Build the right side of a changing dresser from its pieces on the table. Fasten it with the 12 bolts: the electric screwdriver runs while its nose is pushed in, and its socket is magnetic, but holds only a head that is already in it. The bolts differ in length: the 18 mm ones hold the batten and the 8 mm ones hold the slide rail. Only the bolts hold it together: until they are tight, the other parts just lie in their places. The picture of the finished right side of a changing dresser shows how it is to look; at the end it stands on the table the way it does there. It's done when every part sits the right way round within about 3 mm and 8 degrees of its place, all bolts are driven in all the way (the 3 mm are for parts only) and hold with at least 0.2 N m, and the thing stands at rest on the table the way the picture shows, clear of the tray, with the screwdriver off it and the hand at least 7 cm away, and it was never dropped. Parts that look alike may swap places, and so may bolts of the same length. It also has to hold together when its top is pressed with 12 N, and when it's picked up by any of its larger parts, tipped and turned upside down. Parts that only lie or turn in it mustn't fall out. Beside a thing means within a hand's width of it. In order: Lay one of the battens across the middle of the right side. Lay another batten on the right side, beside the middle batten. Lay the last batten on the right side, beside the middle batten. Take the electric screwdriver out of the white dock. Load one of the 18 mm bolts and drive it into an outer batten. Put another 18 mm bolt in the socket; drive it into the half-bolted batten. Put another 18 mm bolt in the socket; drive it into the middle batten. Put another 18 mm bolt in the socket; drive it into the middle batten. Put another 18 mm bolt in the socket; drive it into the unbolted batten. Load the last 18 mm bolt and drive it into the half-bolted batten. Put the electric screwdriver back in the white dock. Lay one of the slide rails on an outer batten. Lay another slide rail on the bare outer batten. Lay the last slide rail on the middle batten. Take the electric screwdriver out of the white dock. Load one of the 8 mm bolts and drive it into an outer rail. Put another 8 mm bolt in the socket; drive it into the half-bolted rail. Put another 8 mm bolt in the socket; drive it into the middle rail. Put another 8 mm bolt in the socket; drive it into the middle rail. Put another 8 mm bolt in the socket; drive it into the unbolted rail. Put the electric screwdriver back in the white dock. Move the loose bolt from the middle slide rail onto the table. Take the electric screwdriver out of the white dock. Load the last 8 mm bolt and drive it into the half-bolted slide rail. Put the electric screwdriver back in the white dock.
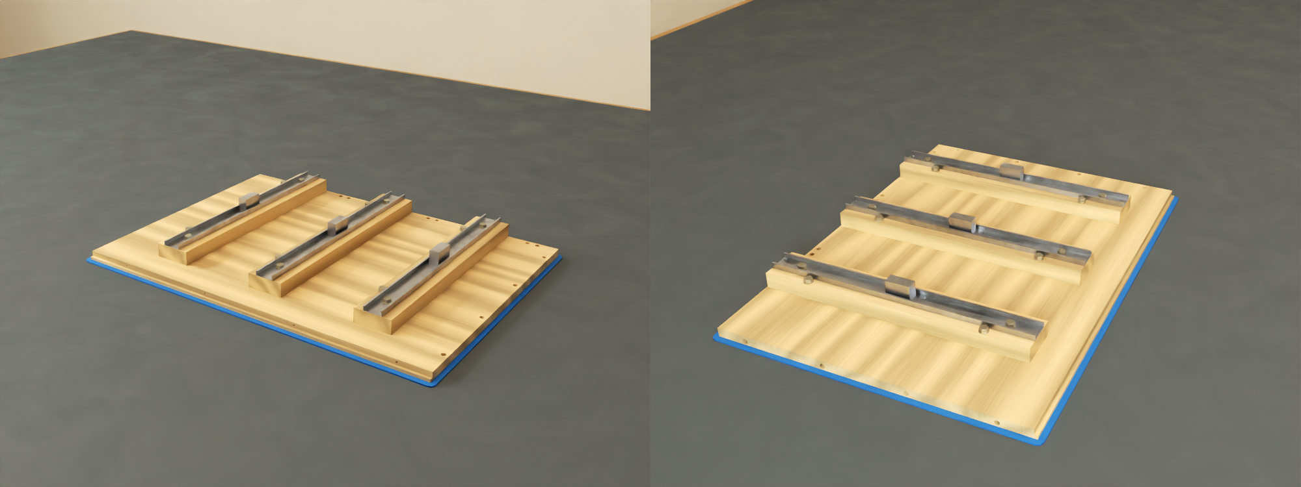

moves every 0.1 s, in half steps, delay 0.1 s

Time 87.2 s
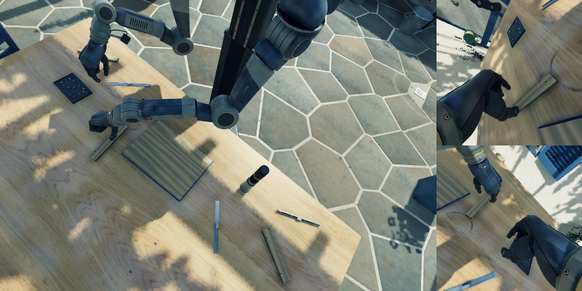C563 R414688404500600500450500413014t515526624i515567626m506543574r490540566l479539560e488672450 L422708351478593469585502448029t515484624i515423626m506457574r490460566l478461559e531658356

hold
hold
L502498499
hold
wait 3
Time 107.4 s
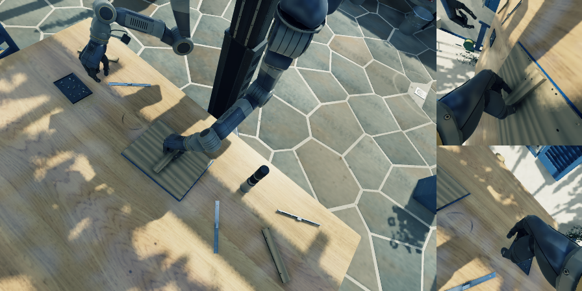C563 R414688404499600501450500413014t515526624i515567626m506543574r490540566l479539560e488672450 L486720340474593473581505441016t512477624i515438625m507455563r489457556l478458551e570671391

L500500500t502486497
L502500499
L504500499
L505500496
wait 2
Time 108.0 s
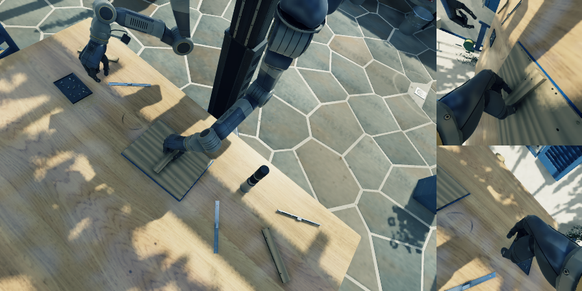C563 R414688404499600501450500413014t515526624i515567626m506543574r490540566l479539560e488672450 L486720340474593473580505441016t513477624i515438626m507455563r489457556l478458551e570671391

L502500499
hold
L501500502
hold
hold
hold
hold
hold
Lt503487497
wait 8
Li502514495
hold
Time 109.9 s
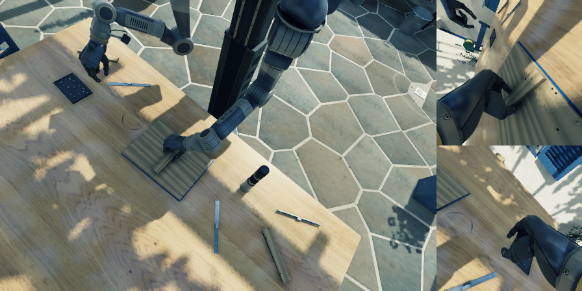C563 R414688404499600501450500413014t515526624i515567626m506543574r490540566l479539560e488672450 L486720340474592472580505441016t513477624i515437626m507455563r489457556l478458551e570671391

hold
Lt503486498
Li502513496
hold
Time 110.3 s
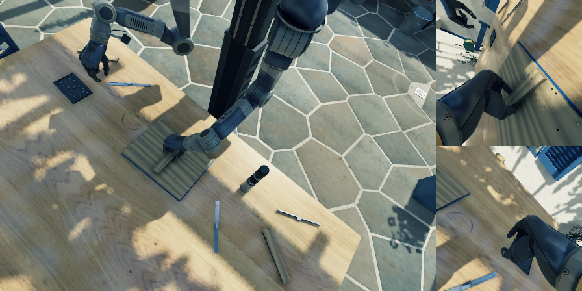C563 R414688404499600501450500413014t515526624i515567626m506543574r490540566l479539560e488672450 L486720340474592472580505441016t513477624i515438625m507455563r489457556l478458551e570671391

L503502501
hold
hold
hold
hold
hold
Lt504486497
hold
hold
hold
hold
hold
hold
hold
hold
hold
hold
hold
hold
hold
hold
hold
hold
Lt505487497
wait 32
Lt505486498
hold
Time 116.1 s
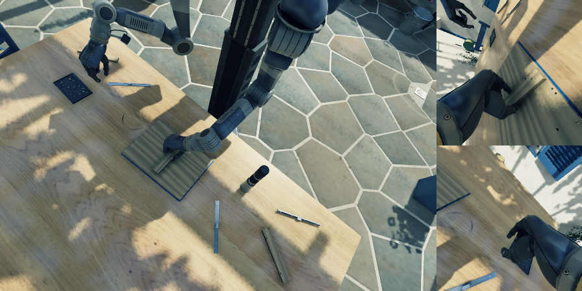C563 R414688404499600501450500413014t515526624i515567626m506543574r490540566l479539560e488672450 L486720340474592472580505441016t513477624i515438625m507455563r489457556l478458551e570671391

hold
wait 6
Lt506486497
hold
hold
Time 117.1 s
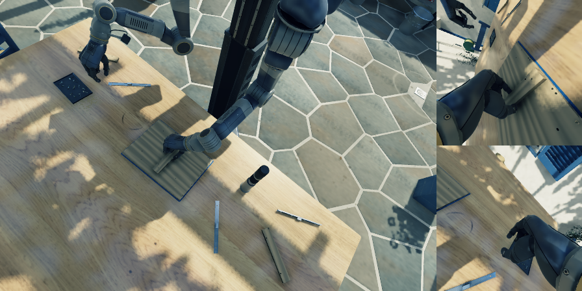C563 R414688404499600501450500413014t515526624i515567626m506543574r490540566l479539560e488672450 L486720340474592472580505441016t513477625i515437625m507455563r489457556l478458551e570671391

hold
hold
L503502501
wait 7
Lt505487497
hold
hold
hold
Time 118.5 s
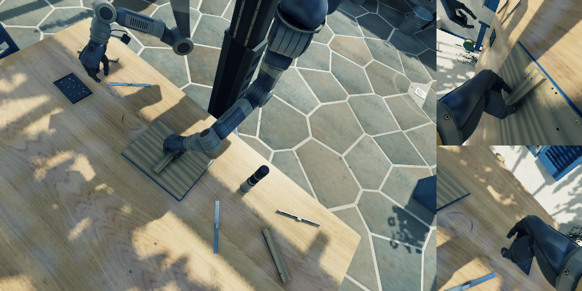C563 R414688404499600501450500413014t515526624i515567626m506543574r490540566l479539560e488672450 L486720340474592472580505441016t513477624i515437625m507455563r489457556l478458551e570671391

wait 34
Rt500497500i500503500 Lt505483496i503517494
R497498510t500491500i500509500 Lt506471491i505528487m500500501r500500501l501500501
R491496522500498500500t500491500i500509500 Lt507459483i508538478
R479498542498494501500 Lt508459483i508538478
R470500560497492499500 Lt506466488i505533484
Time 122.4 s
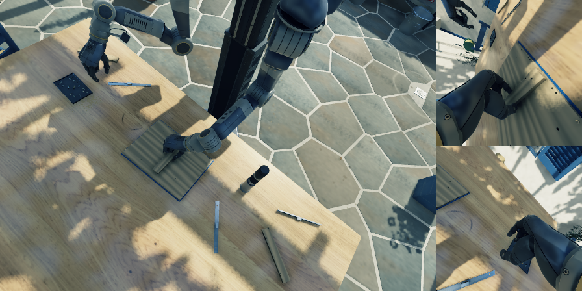C563 R413687406499600501451500413024t515519624i515575626m506543574r490540566l479539560e488672450 L486720340474592472580505441015t514476624i517438625m507455563r490457557l478458552e570671391

R463506575499490498500 L501500502t502487497i502513496
R458512583500488500500 Lt500501500i501499500
R458518585498488501500 Lt500502500i501498500
R460522585498490501500 L503498501t501503500i501497500
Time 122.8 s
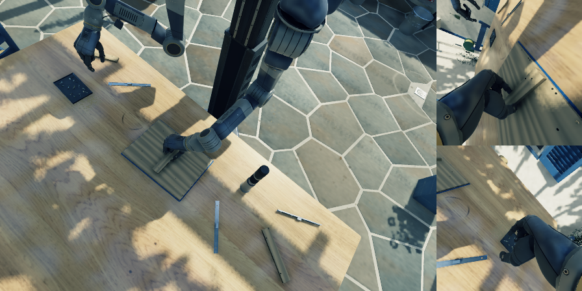C563 R404689422500600499458499409028t515517624i515577626m506543574r490540566l479539560e480671446 L486720340474592472580505441016t513477624i516437626m507455563r490457557l479458552e570671391

R460524583501490502500 L503490501t501504500i501497500
R459526581501490502500 L502480499t501508500i499489500m500501504r500502503l500502502
R460528583500490500500 L500466500t501505500m500501507r500501503l500501503
R462528582500490500500 L500454500t501501500m500501507r501503504l501502505
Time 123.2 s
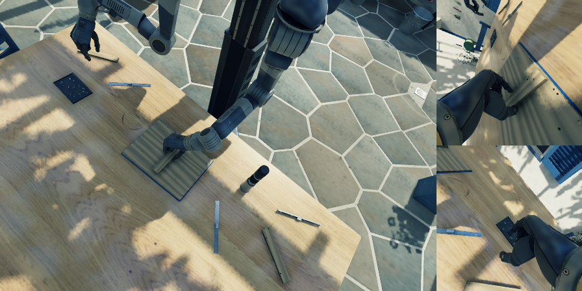C563 R395695440499600498465498406028t515517624i515577626m506543574r490540566l479539560e468670446 L486718340474593473580505441023t514482624i517431626m507456564r490458558l479459552e570671391

R461530580501490502500 L503458501t501498500i499498500m499500506r501502504l500501503
R460534578501488502500 L503468501l500500503
R464534572501488502500 L503482501m500500503r500500502l500500502
R468530565501492502500 Lr499499503l500501503
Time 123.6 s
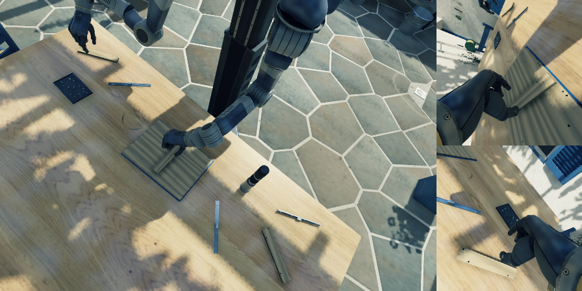C563 R386702458500600497473497404028t515517624i515577626m506543574r490540566l479539560e454665451 L486710340474592472581505441028t515483624i515424626m506456573r491461563l478460557e570671391

R477522549501494502500 Lm500500501
R487514530
R497506514 Lr500500501
R501500504
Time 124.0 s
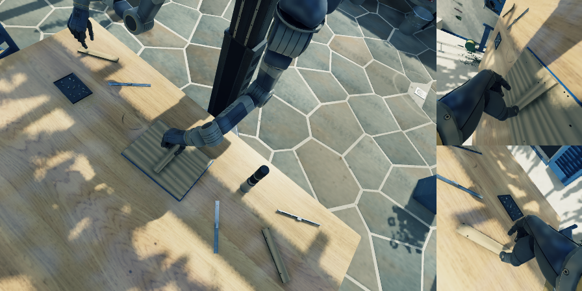C563 R380708469499600497478497402028t515517624i515577626m506543574r490540566l479539560e445660457 L486709341474592473580505441027t515483624i515424626m506457574r490460565l478461560e570671391

L502500499
hold
hold
hold
hold
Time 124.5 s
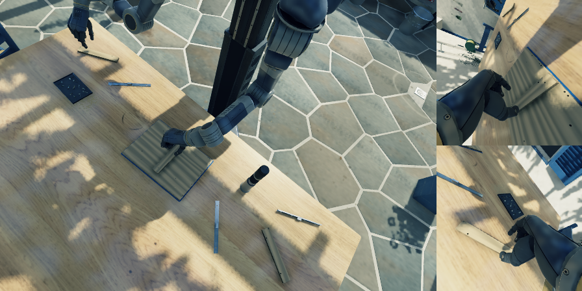C563 R380708470499600497478497402028t515517624i515577626m506543574r490540566l479539560e445660458 L486709340474593473580505441027t515483624i515424626m506457574r490460566l478461560e570671391

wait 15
R502502499
R502512499500498500500
R502526499
R501542497
R501550497
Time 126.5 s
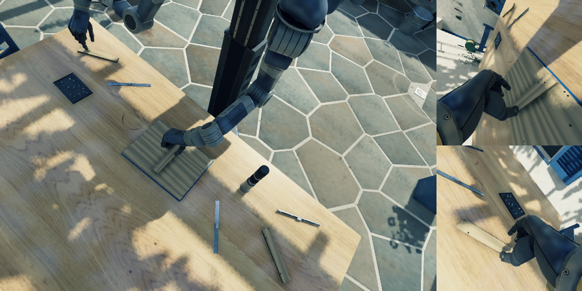C563 R380711469499600497479497402028t515517624i515577626m506543574r490540566l479539560e445660458 L486709340474592473580505441027t515483624i515424626m506457574r490460566l478461560e570671391

R502544499
R502532499
R502520499
R502510499
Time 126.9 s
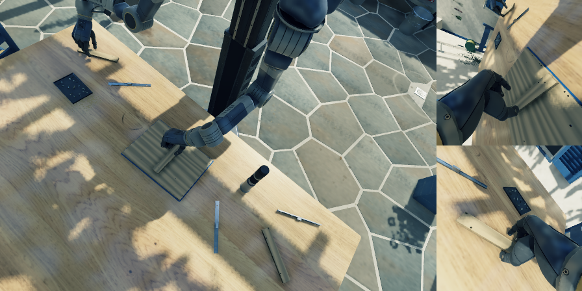C563 R379721469499600497479497402028t515517624i515577626m506543574r490540566l479539560e445660459 L486709340474592473580505441027t515483624i515424626m506457574r490460566l478461560e570671391

hold
hold
R503502501t499502500i500498500
Rt500505500i500494500
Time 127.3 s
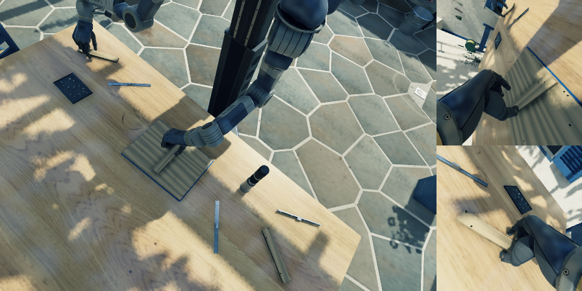C563 R379722469499600498479497402028t516517624i515577626m506543574r490540566l479539560e445659459 L486709340474592473581505441027t515483624i515424626m506457574r490460566l478461560e570671391

hold
Rt499505500i500494500
Ri500494500
Rt499505500i500494500
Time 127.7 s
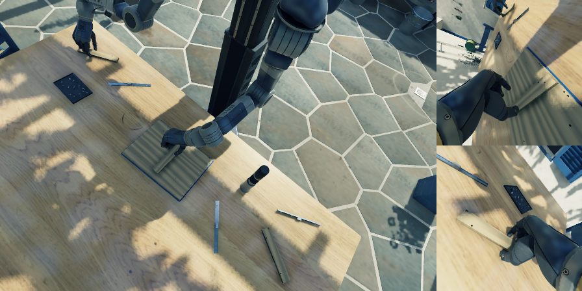C563 R379722469499600498479498402023t516519625i515570626m506543574r490540566l479539560e445659459 L486709340474592473580505441027t515483624i515424626m506457574r490460566l478461560e570671391

Rt499506500i500494500
Rt500505500i500493500
Rt500505500i500498500
Rt501505499i501494498
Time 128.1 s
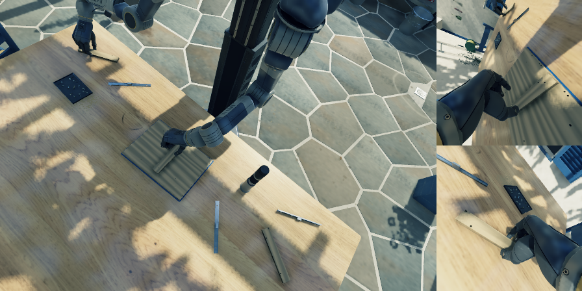C563 R379722469499600498479498402016t515523625i515564626m506543574r490540566l479539560e445659459 L486709340474592473580505441027t515483624i515424626m506457574r490460566l478461560e570671391

Rt501512497i502488496m500500497r500501498l500500498
Rt502519495i503482494r500500497l501500497
Rt502520495i503483494m500500497
Rt502520495i503482494m500500497r500500497l501501497
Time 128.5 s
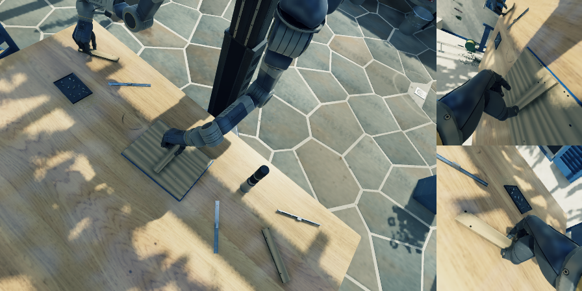C563 R379723469499600498479498402014t515524624i516562625m506543572r490540564l479539557e445659459 L486709340474592473580505441027t515483624i515424626m506457574r490460566l478461560e570671391

Ri503483494m500500497r500500497
Rm500500497l500500498
Rm500500497r500500497l500500498
Rm500500497l500500498
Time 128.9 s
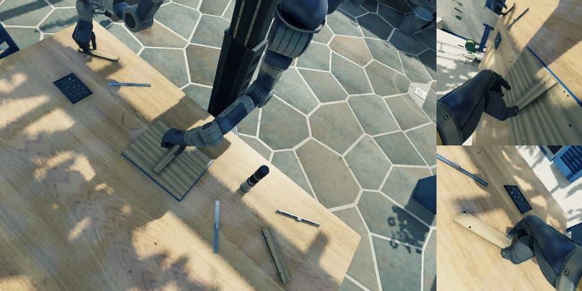C563 R379723469499600498479498402013t515524624i516562625m506544568r490540561l479540555e445659459 L486709340474592473580505441027t515483624i515424626m506457574r490460566l478461560e570671391

Rm500500497r500501497l500500498
Rm500500497l500501498
Rm500501498
Rm500501498r499501499
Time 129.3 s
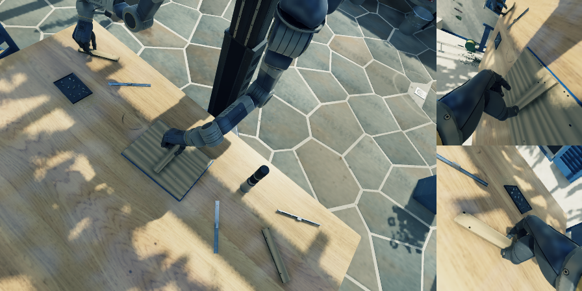C563 R379723469499600498479498402013t515524624i516562625m506544565r490541558l479540552e445659459 L486709340474592473580505441027t515483624i515424626m506457574r490460566l478461560e570671391

Rm500501499r499501499l500501499
hold
Rt503520495r500501499
hold
Rr500501499
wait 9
Rt504520494
hold
hold
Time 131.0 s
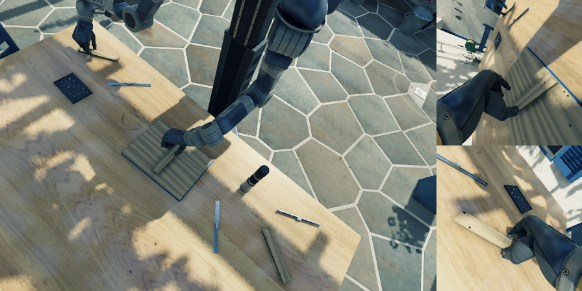C563 R379723469499600498479498402014t515524624i516562625m506545563r490543556l478542551e445659459 L486709340474592473580505441027t515483624i515424626m506457574r490460566l478461560e570671391

Ri502483494
Rt503520495
hold
hold
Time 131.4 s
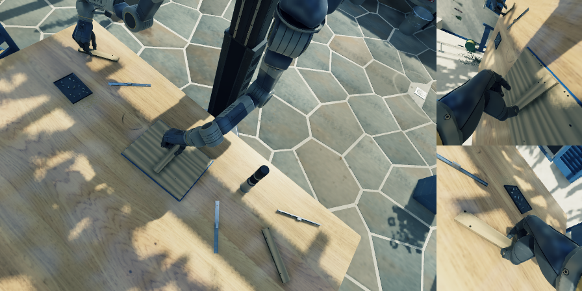C563 R379723469499600498479498402014t516524624i516562625m506545563r490543556l478542551e445659459 L486709340474592473580505441027t515483624i515424626m506457574r490460566l478461560e570671391

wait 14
L502498499t500502500i500497500
R504498499 L501490497502502506500
R504492499 L498480494504504511500i500498500
R503474497 L493460488511508524500
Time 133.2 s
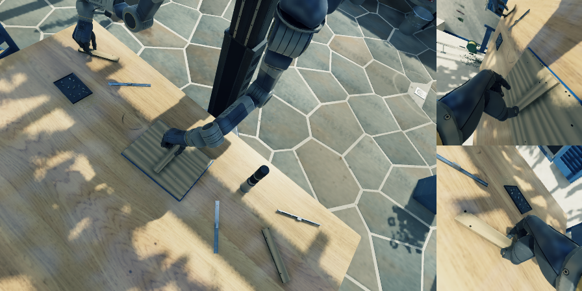C563 R379722469499600498479497402014t516525624i516562625m506545563r490543556l478542551e445659459 L485707340471592474580508440030t515484624i515422626m506457574r490460566l478461560e570671391

R501458496 L492438484515512537500
R496452484500506500500 L490422478519514546500
R492452467499512498500 L485414476521516552500
R488460443499524498500 L482412475522516556500
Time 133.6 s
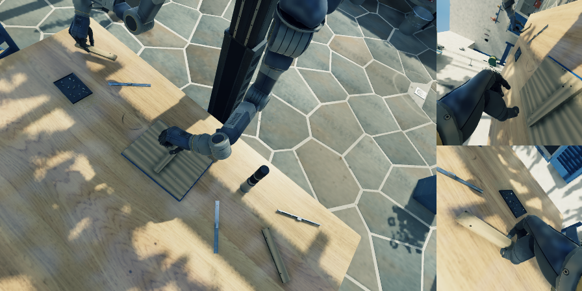C563 R378714466499600498476497403014t517525624i516562625m506545563r490543556l478542551e446660457 L482693337443582488567537436030t515484624i515422626m506457574r490460566l478461560e568671386

R487470424500538500500 L482412475522516556500
R494476413500548500500 L478414474522516556500
R502476410502554499500 L474418475522516554500e491492433
R510474409502558499500 L469432479518516551500
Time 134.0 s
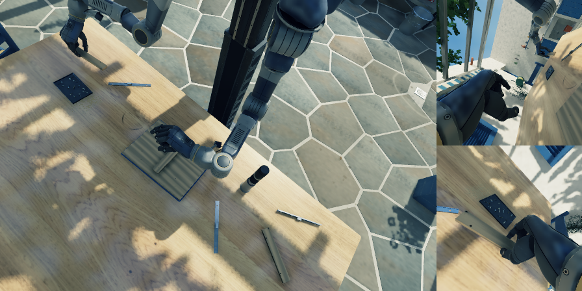C563 R376708449499600499448498415014t517525624i516562625m506545563r490543556l478542551e454665448 L475672332415552509536570439030t515484624i515422626m506457574r490460566l478461560e565671374

R516472409500558500500 L466448483516512545500
R522470409499558498500 L471466489514508533500
R527470409499556498500 L479480495509506520500
R531470410500554500500t501520495 L489490500503502509500
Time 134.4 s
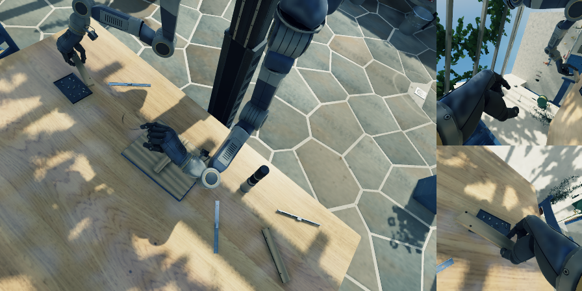C563 R380701429500600500416500445014t517525624i516562625m506545563r490543556l478542551e472670443 L468661328405523521509584446030t515484624i515422626m506457574r490460566l478461560e562669362

R534468411500554500500
R536468411499552496500 L503500501
R536468412497546491500
R538468416494534483500
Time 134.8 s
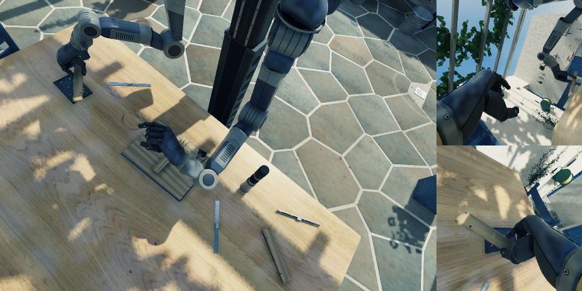C563 R387695408502600500402502481014t516525624i516562625m506545563r490543556l478542551e479671443 L467660328405521521506584446030t515484624i515422626m506457574r490460566l478461560e560668361

R539468420492522473500
R540468422489510464500
R540468422484502457500
R540470424481496454500
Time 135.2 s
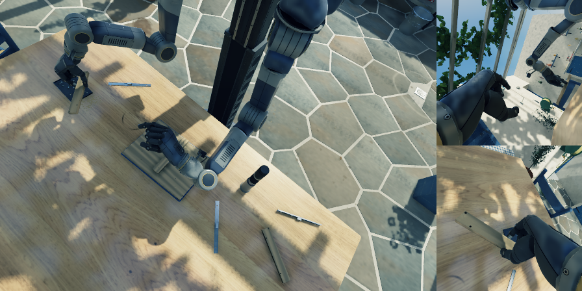C563 R396688390523597492403523495014t516525624i516562625m506545563r490543556l478542551e471669434 L467661328405521521506584446030t515484624i515422626m506457574r490460566l478461560e560668361

R545472424480494452500
R547472425480494450500
R548472427480494450500
R551474429480492450500
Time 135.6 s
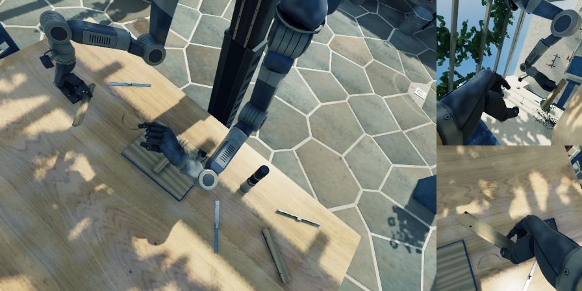C563 R408681372557580480418555486014t516525624i516562625m506545563r490543556l478542551e461663422 L467661328405521521507584446030t515484624i515422626m506457574r490460566l478461560e561668361

R554476432478492451500
R559476434478494451500
R562476437479494448500
R567480439479494448500
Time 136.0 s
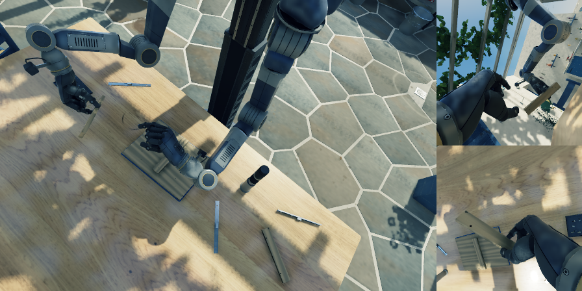C563 R419676358581553474441576473014t516525624i516562625m506545563r490543556l478542551e458657413 L467661328405521521507584446030t515484624i515422626m506457574r490460566l478461560e561668361

R571484443478494446500
R576486447478494446500
R579488454479494448500t501519495
R579492465482494456500
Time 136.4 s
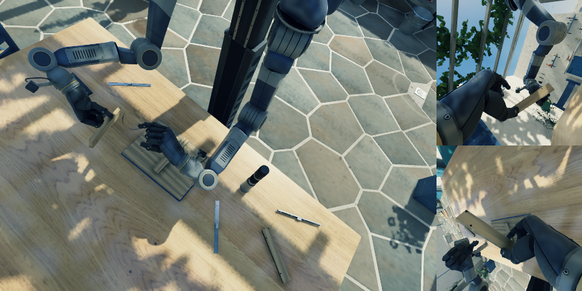C563 R438670343597506474483588455014t516525624i516562625m506545563r490543556l478542551e460654407 L467661328405521521507584446030t515484624i515422626m506457574r490460566l478461560e561668361

R573494473485496465500
R556496484490498478500
R537498495494500489500
R517500500
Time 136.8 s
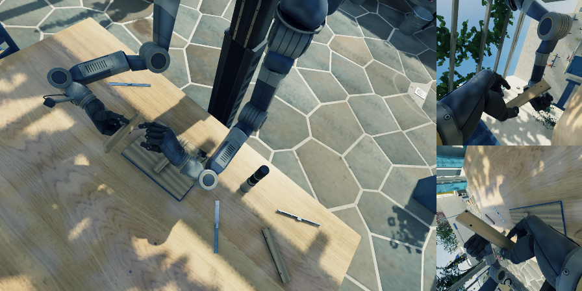C563 R452667338596481478504585447014t516525624i516562625m506545563r490543556l478542551e467656406 L467661328405521521506584446030t515484624i515422626m506457574r490460566l478461560e561668361

Rt500520495
R501498502
hold
hold
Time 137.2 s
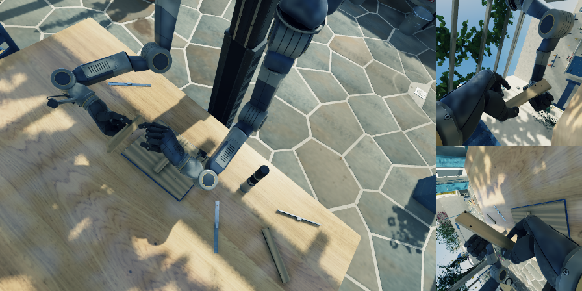C563 R453667338596481478505584446013t515525624i516562625m506545563r490543556l478542551e469656407 L467661328405521521506584446030t515484624i515422626m506457574r490460566l478461560e561668361

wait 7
Rt502519494
hold
hold
hold
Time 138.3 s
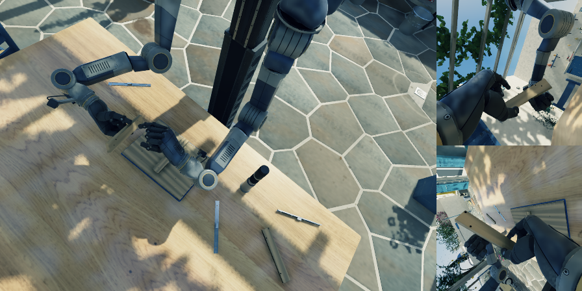C563 R453667338596481478505584446013t515525624i516562625m506545563r490543556l478542551e469656407 L467661328405521521506584446030t515484624i515422626m506457574r490460566l478461560e561668361

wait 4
L497498503501500502500
L488500507
L476502511499500504500
L467502514499500504500
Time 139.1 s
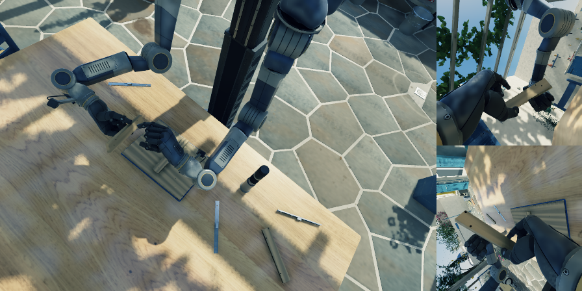C563 R453667338596481478505584446013t515525624i516562625m506545563r490543556l478542551e469656407 L466661329404520521506584447030t515484624i515422626m506457574r490460566l478461560e560668361

L462504514
L465504510501500502500
L475504507
L485502505
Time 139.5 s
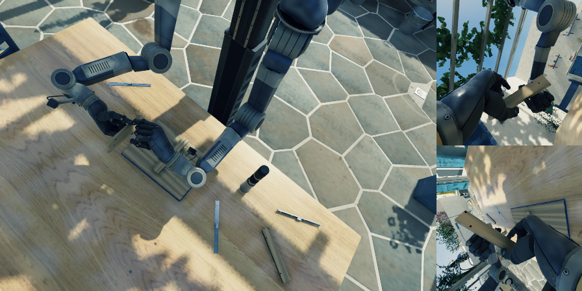C563 R453667338596481478505584446013t515525624i516562625m506545563r490543556l478542551e469656407 L458662331404518522504585447030t515484624i515422626m506457574r490460566l478461560e557667359

hold
hold
L501498502t500495500i500505500
hold
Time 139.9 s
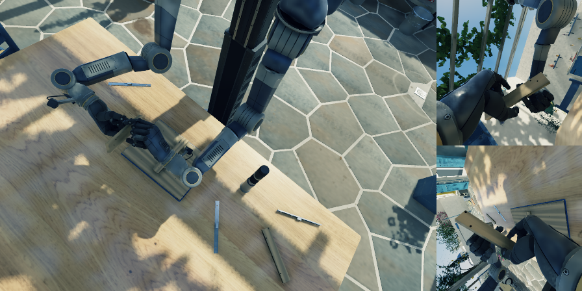C563 R453667338596481478505584446013t515525624i516562625m506545563r490543556l478542551e469656407 L456662331404517522503585447030t515484624i515422626m506457574r490460566l478461560e556667358

Lt500495500i500505500
Lt500496500i500506500
Lt500496500i500506500
Lt500496500i500506500
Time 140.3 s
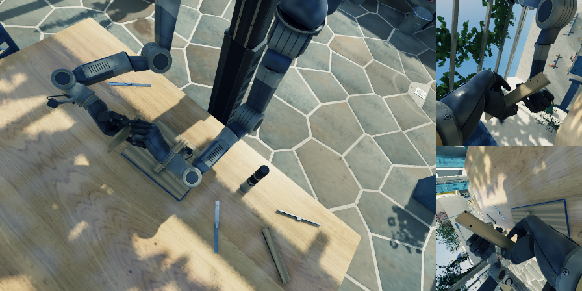C563 R453667338596481478505584446013t515525624i516562625m506545563r490543556l478542551e469656407 L456662331404518522504585447022t515479624i515428626m506457574r490460566l478461560e556667358

Lt500496500i500506500
Lt500496500i500506500
Lt500501500i500504500
Lt500495499i500506498
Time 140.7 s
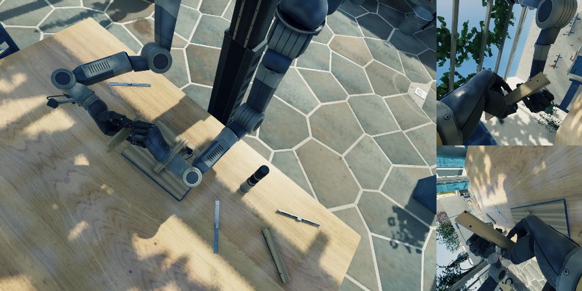C563 R453667338596481478505584446013t515525624i516562625m506545563r490543556l478542551e469656407 L456662331404518522504585447016t515476625i515434626m506457574r490460566l478461560e556667358

Lt501490498i501510497m500500497r500500497l501499498
Lt501485497i502513496
Lm500500497r500500497l501499497
Lt501485496i502513496m500500497r500500497l501500497
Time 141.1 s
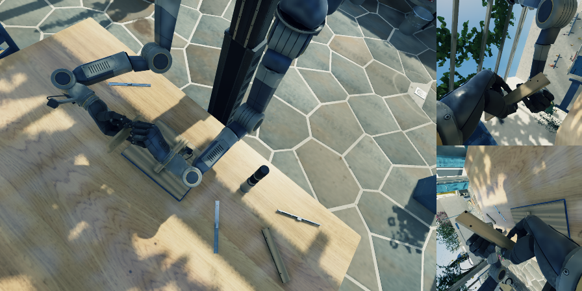C563 R453667338596481478505584446013t516525624i516562625m506545563r490543556l478542551e469656407 L456662331404518522504585447015t515475624i515435625m506456572r490460564l479461558e556667358

Lm500500497
Lm500500497r500500497l500500498
Lt501486497i502514496m500500497r500500497l500500498
Lm500500497l500500498
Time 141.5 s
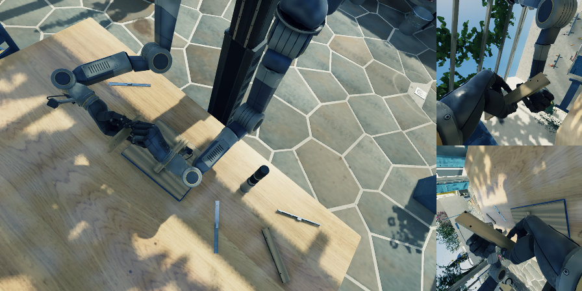C563 R453667338596481478505584446013t516525624i516562625m506545563r490543556l478542551e469656407 L456662331404518521504585447014t515475624i515435626m506456569r490460561l479460555e556667358

Lm500500497r500499497l500499498
Lm500500497l500499498
hold
Lm500499498r500499499l500499499
